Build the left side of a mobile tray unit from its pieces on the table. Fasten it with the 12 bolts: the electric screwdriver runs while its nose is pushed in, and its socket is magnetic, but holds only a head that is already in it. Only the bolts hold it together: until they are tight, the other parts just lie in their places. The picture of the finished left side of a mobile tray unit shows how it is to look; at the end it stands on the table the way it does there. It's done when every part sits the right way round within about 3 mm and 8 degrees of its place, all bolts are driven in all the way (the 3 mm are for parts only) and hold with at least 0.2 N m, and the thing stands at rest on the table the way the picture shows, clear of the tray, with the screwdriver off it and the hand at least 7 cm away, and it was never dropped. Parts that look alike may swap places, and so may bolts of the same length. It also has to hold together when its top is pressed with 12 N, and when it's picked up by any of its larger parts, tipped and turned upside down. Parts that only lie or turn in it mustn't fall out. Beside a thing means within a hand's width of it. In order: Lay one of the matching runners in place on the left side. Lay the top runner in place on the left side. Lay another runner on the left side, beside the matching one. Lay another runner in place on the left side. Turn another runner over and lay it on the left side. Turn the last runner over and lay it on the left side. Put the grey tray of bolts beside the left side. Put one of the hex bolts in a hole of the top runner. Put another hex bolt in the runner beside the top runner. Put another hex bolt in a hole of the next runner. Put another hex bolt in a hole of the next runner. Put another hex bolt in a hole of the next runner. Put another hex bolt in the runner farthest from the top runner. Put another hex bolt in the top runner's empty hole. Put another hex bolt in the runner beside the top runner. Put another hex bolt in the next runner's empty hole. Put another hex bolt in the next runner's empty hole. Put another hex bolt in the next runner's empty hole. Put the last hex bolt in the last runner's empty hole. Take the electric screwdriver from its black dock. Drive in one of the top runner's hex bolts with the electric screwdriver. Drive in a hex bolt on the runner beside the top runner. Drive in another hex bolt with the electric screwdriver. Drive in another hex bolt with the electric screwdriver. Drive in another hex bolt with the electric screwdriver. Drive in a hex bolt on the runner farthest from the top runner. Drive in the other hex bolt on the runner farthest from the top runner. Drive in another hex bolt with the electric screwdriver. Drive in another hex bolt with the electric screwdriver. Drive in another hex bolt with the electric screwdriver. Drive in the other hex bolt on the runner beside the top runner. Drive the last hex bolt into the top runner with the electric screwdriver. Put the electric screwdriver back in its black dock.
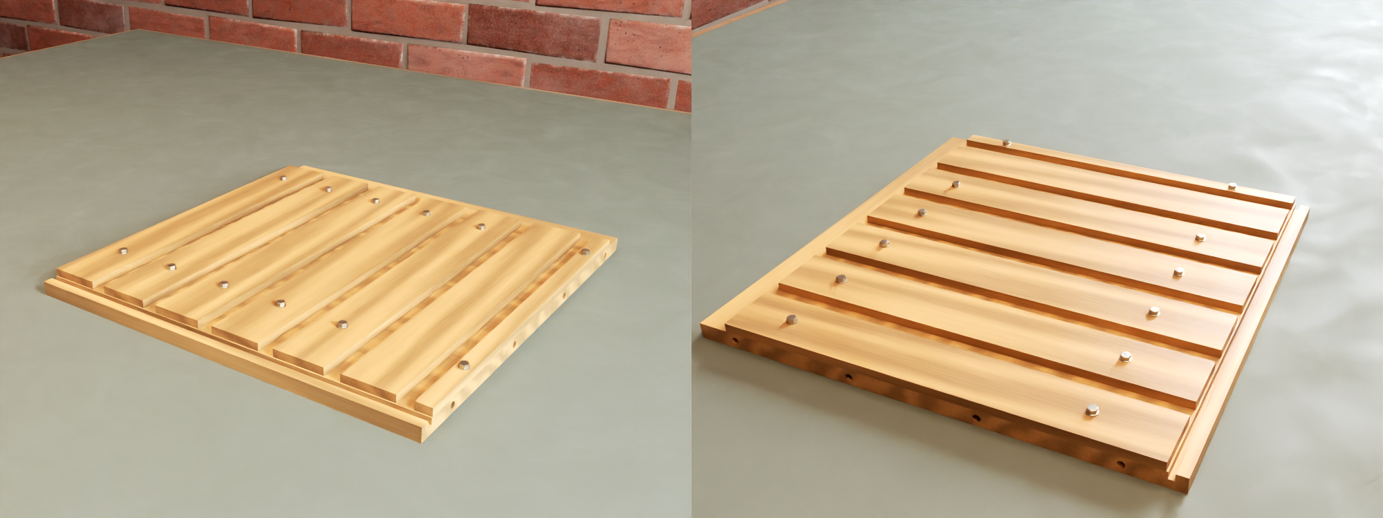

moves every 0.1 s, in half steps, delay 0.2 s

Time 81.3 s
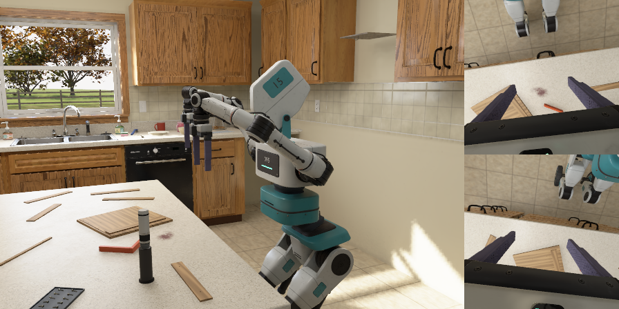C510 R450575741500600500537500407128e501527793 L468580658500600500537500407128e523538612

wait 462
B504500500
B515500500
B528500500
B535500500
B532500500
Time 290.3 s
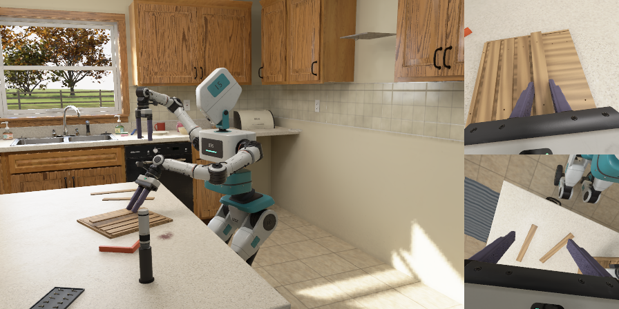C510 R374574842500600500560499420128e409528905 L380642714453577456431499572036e481600717

L498508500502500502500
L500508500
L500508500
L500506500
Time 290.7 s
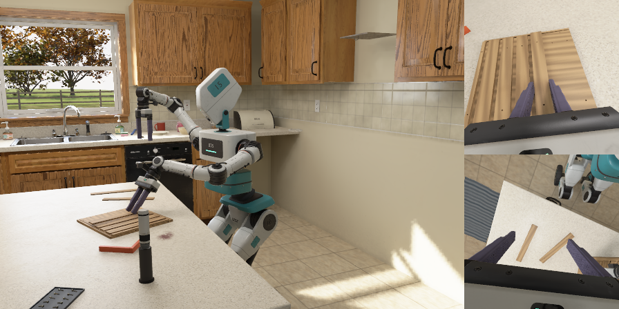C510 R374574842500600500560499420128e409528905 L379644714453577457431498572036e481601717

L500504500
L500504500
L500506500
hold
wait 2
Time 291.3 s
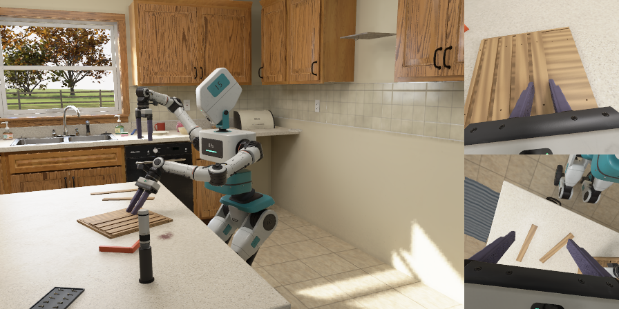C510 R374574842500600499560499420128e409528905 L379645714453577457431498572036e481601717

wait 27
L500506500500500500514
L500506500500500500503
hold
hold
hold
hold
hold
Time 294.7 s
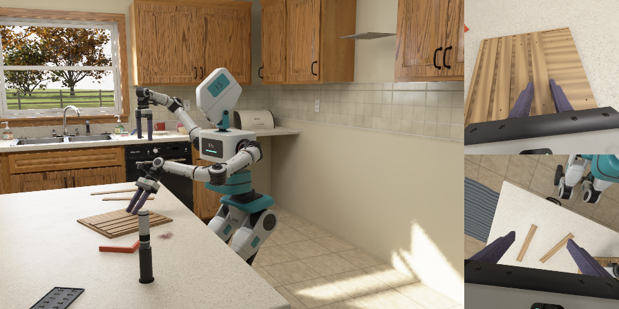C510 R374574842500600499560499420128e409528905 L379645714452576456431498572039e481602717

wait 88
L502506500
L504504502
L507504507
L514500513
L520498520
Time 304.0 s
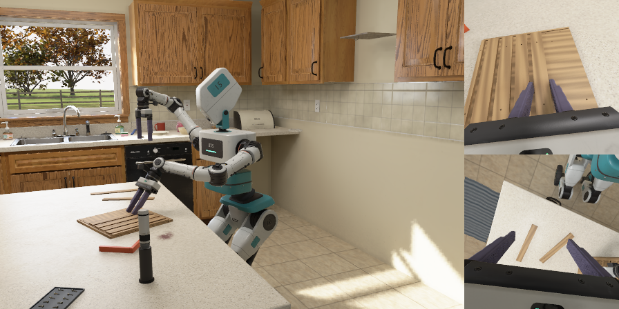C510 R374574842500600500560499420128e409528905 L380645714452576456431498572039e481602717

L525494523
L525484525
L526472529
L519464538500506498500
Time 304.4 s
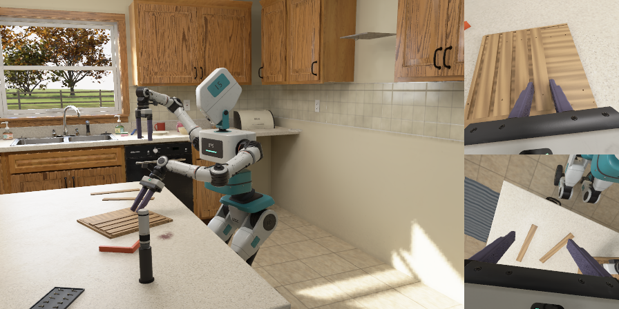C510 R374574842500600500560499420128e409528905 L385643719452576457431498572039e484602715

L507464556500514498500
L495472575500520500510
L482486591500526500500
L473498600500530500521
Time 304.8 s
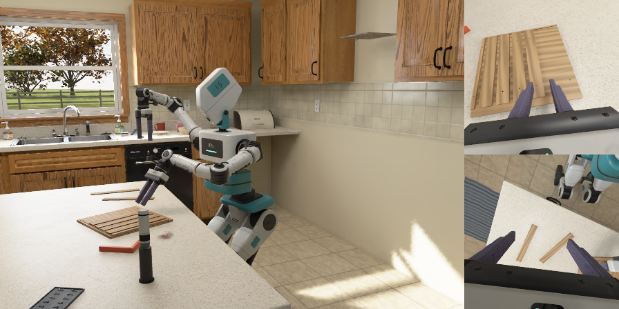C510 R374574842500600500560499420128e409528905 L387636732449576461438498578039e482599716

L472502606500534500500
L474504608500534498500e467496526
L474504606500534500500
L472502604500534500500
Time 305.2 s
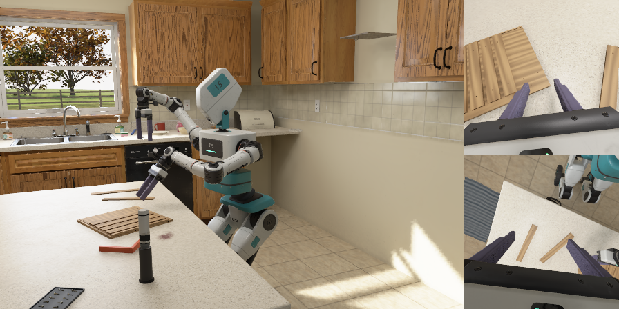C510 R374574842500600500560500420128e409529905 L381636755441577474459499591060e474599722

L474504606500534500500
L476504605500532500504
L477504599500532500500
L480502587500528500500
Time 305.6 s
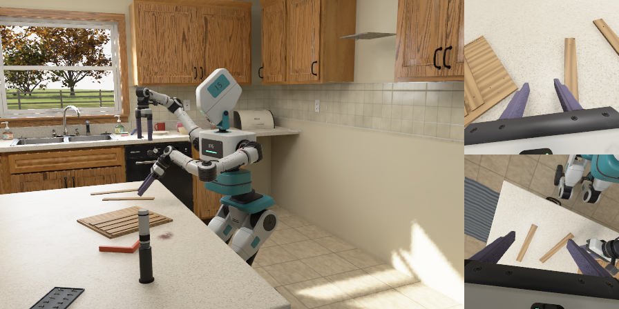C510 R374574842500600500560500420128e409529905 L376636778437577490483500599060e467599730

L485500562500520500500
L492500537502512500497
L498500516
L498500504
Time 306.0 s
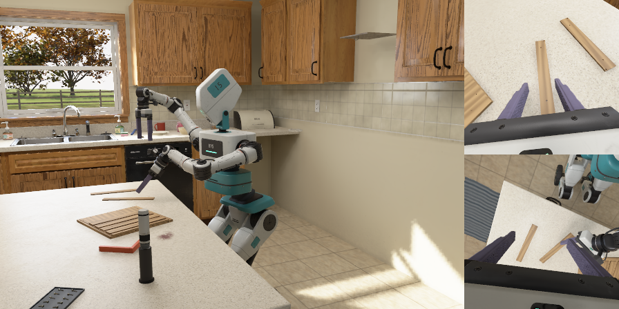C510 R374574842500600500560500420128e409529905 L372637793436577500499500600064e462599736

L498500500500500502507
L500500498
hold
hold
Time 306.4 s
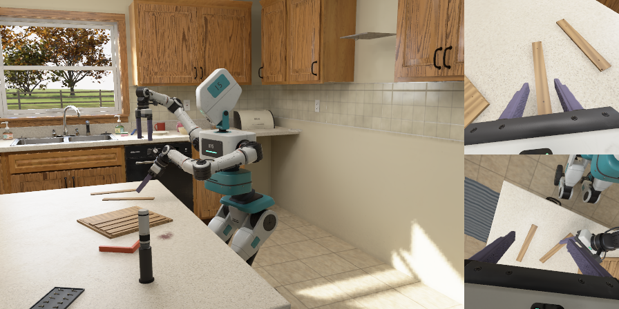C510 R374574842500600500560499420128e409529905 L372637794436576500500499600061e462599736

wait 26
L500504500
L500512500
L500522500
L500534498500500498500
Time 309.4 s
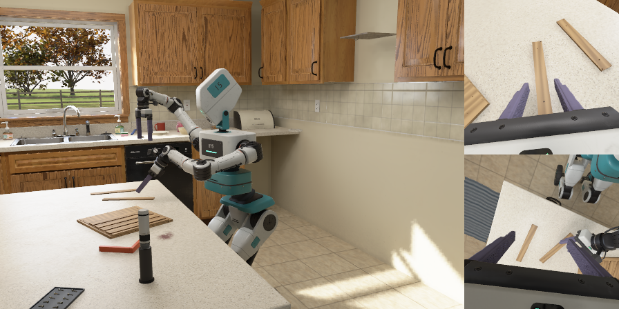C510 R374574842500600500560499420128e409529905 L372638793435576500500499600061e462600736

L500538498
L500532500
L500524500
L498516500
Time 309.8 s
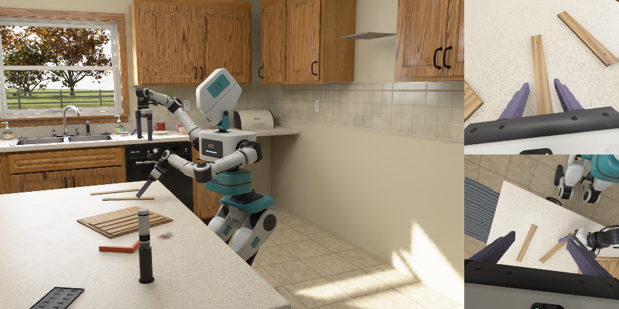C510 R374574842500600500560499420128e409529905 L372645793436577500500500600061e463604736

L498510500
L500506500500502500500
L500504500500502500460
L500504500500500500460
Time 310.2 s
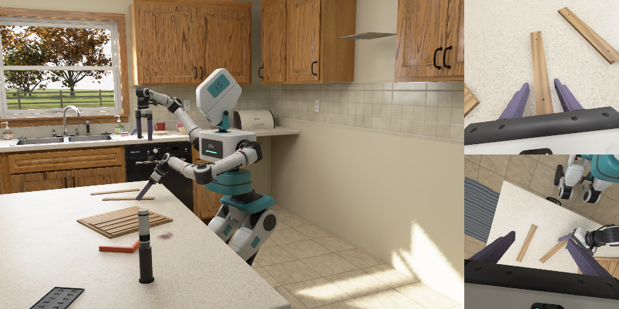C510 R374574842500600499560499420128e409529905 L372647793436577500500500600061e464605736

L500504500500500500460
hold
L500506502500500498460
L501506506500500498490
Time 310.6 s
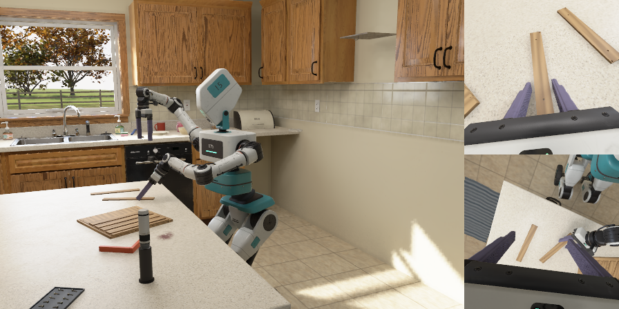C510 R374574842500600500560500420128e409529905 L372647792436577501500500600037e464605736

L501506506500500500490
L500506504500500500490
hold
hold
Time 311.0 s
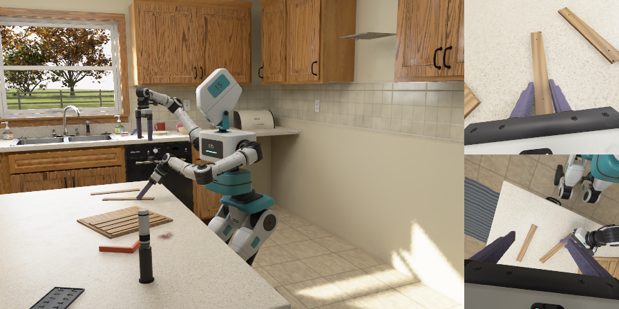C510 R374574842500600500560499420128e409529905 L372647793436576500500500600036e464605736

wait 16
R508500499500502498500 L501500506
R524498499497504494500 L501492506
R548494496497508490500 L500472504502500498500
R575490491494514485500 L502448498504498498500
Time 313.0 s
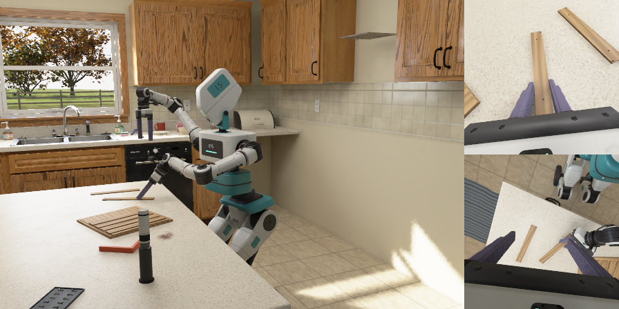C510 R376574842502600499558498419128e410529906 L372647793436577500500500600036e464604736

R593488489494518481500 L505432495509494493500
R602488490493518477500 L511428495517488488500
R607488487491520475500 L515430494526484481500
R609488487491520475500 L519436494533480474500
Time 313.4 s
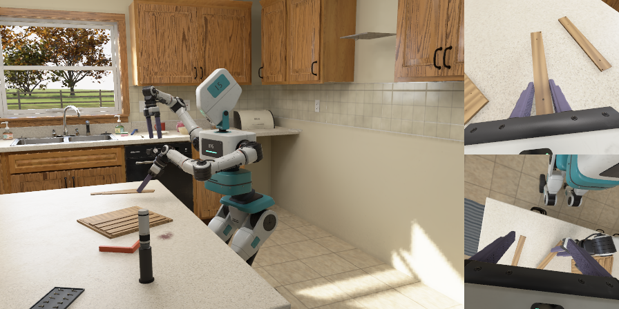C510 R395572840515599493547487413128e414529910 L373633793440580503495492600036e462598736

R605492486491522473500 L523442493537476472500
R597496483491524471500 L523448493537476472500
R580502477488526467492e508516531 L523454493537476472500
R559512471488530463500 L521458493537476472500
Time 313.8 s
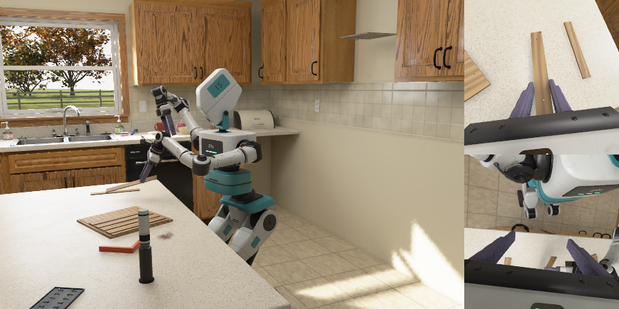C510 R418570837531593483527474408128e418531917 L378620791457588518474469592036e461592737

R543520469487532461460 L521464491535476472500
R528524466485534459460 L521466493535476472500
R522526467485534459460 L521466493537476474500
R518526468485534459460 L519468494537476472500
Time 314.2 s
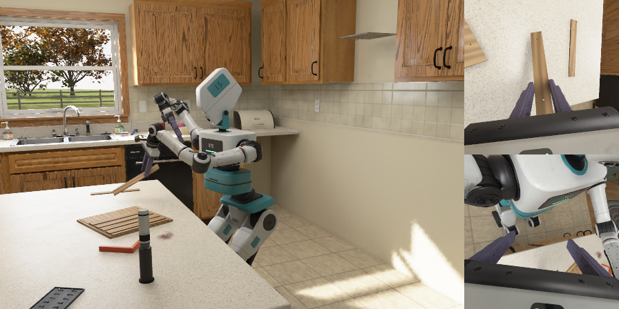C510 R429574830550579464495461408112e416539924 L383611789472589536450454573036e461590736

R514526466485534461472 L519468494537476472500
R512526466485534461500e484592538 L520464496537476472500
R511522471488530465500 L517468494533480474500
R509518477491524473500e489586523 L513474494528484481500
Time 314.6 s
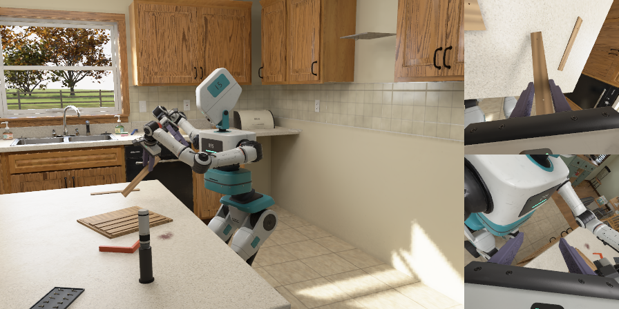C510 R432580822558556442459459419069e412557933 L388603788482580557427450547036e462590735

R508516479493520477500e506552519 L511480495522486483500
R506518479493520479500e529506521 L512478497522486483500
R497524476491524473500 L513472494528482479500
R485528472488530467500 L515468492533478474500
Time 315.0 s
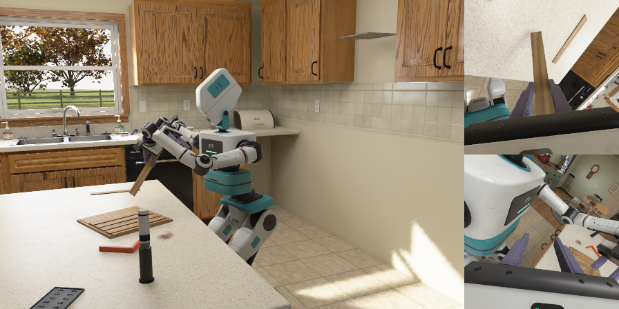C510 R434584817557541428438464430062e413568938 L391598787485570570416454528036e463592733

R461536472488530467500 L515474492537476472500
R441540475491526471500 L515478492539476471500
R423546477493524473500 L515482492537478472500
R415550476493522475500 L515488490537478472500
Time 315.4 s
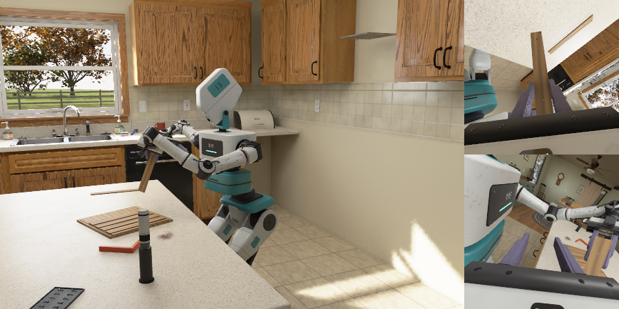C510 R426591811547520414417476449062e417568940 L394592785484552584405470501036e467599730

R411550476493522477500 L513492490537478474500
R409548478493520479500 L513494490533480476500e530558497
R413544480494520481500 L509496493524484481500
R421542483496518480500 L505498495515490488500
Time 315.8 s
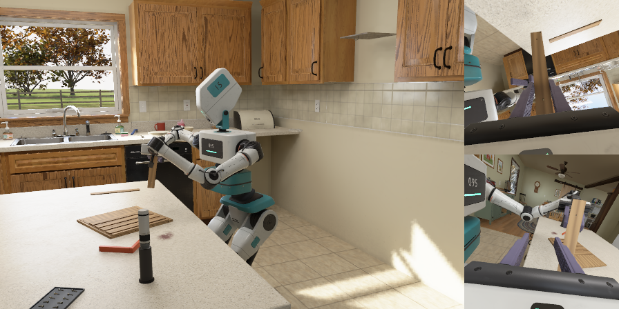C510 R406602806535507407407490464062e409578937 L397590783478532592403493479036e474611727

R440532487496514486500 L502498498507496495500
R461520492497510492500 L500500500
R481510496
R494502499500502498500
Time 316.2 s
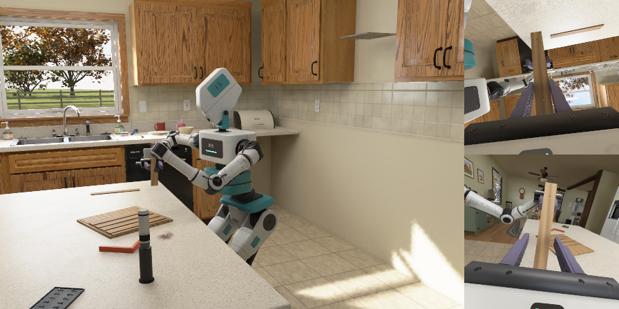C510 R392609803526500403403500474062e404585933 L398590782475526593403500474036e476614727

hold
hold
hold
hold
hold
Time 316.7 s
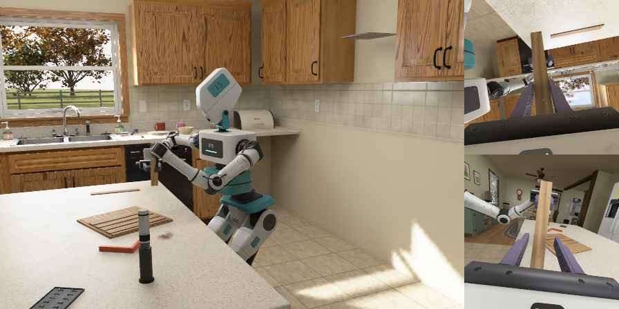C510 R391610803525500403403501475062e404585933 L398590782475527593403500474036e476614727

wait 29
R502502496
R505506489
R508510481498500502500
R509514473
R509514473498498500500
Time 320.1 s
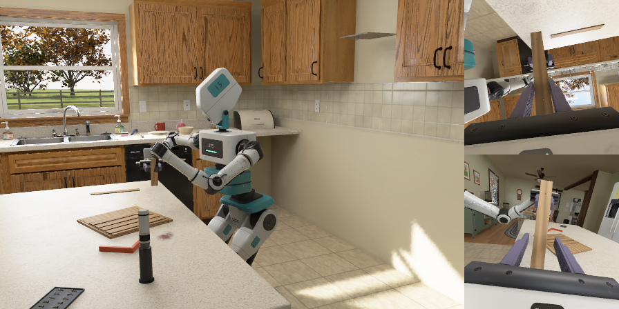C510 R392611801525500403403500475062e402587932 L398590782475527593403500474036e476614727

R507512477
R504508485
R503504492
hold
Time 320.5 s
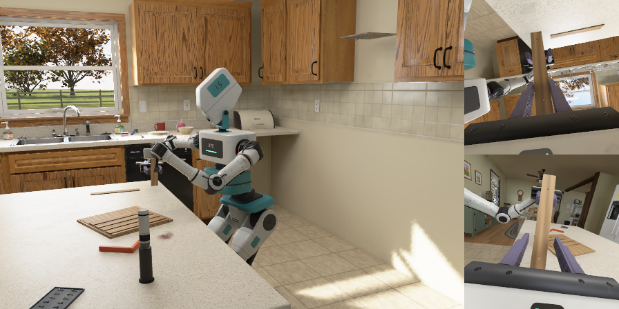C510 R394613796526498404404499474062e400592929 L398590782475527593403500474036e476614727

hold
R500500500500500502460
R500500500500500502460
R500500500500500500460
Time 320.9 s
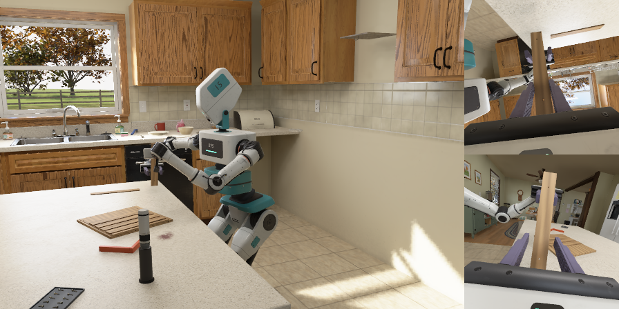C510 R394614795526499403403499474062e399593929 L398590782475527593403500474036e476614727

hold
R500500500500500500460
R500500500500500500490
R500500500500500500490
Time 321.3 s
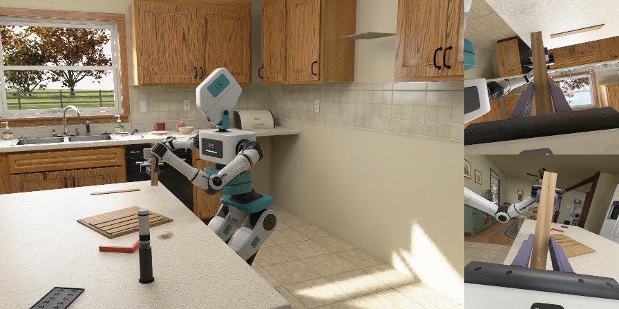C510 R394614795526499403403499474037e399593929 L398590782475527593403500474036e476614727

R500500500500500500490
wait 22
L500500500502500500525
hold
hold
hold
hold
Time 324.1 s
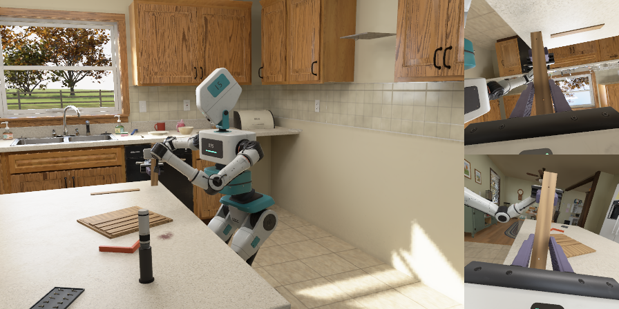C510 R394614795526499403403499474037e399593929 L398590782475526593403500474053e476615727

hold
L502502498
L503504492
R500498502 L506508481
R499496506 L508514469
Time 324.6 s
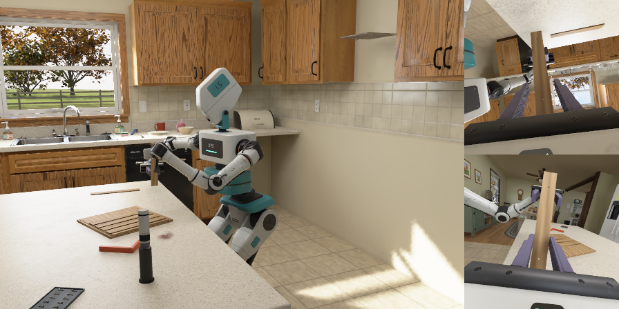C510 R394614795526499403403499474037e399593929 L398590782475526593403500474061e476615727

R496494515 L510518463
R494490521 L509518461
R495488523 L508516467
R496490517 L507512475
